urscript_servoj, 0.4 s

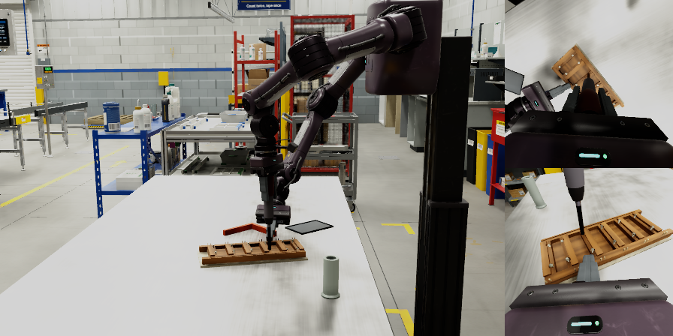R joints 42 9 -114 39 8 33 -130, 437 73 801, 8 85 -51, 100 -9 1, 0. L joints 74 35 -104 91 -71 -12 -64, 432 165 957, -6 4 -100, 50 87 0, 34. Torso joints 926. Base. Camera 343 1708 1336, 9 -98 -19, -100 -9 -1
servoj([0.7245, 0.1531, -1.9854, 0.6776, 0.1347, 0.5783, -2.2730]) # right
rq_move(255) # right
servoj([1.2956, 0.6108, -1.8215, 1.5923, -1.2325, -0.2014, -1.1165]) # left
rq_move(176) # left
set_torso([0.926])
set_base([0.000, 0.000, 0.0000])

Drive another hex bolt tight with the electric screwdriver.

servoj([0.7227, 0.1473, -1.9890, 0.6669, 0.1256, 0.5743, -2.2708]) # right
servoj([1.2847, 0.6144, -1.8270, 1.5870, -1.2111, -0.2102, -1.1273]) # left
rq_move(255) # left
set_base([0.000, 0.000, -0.0002])
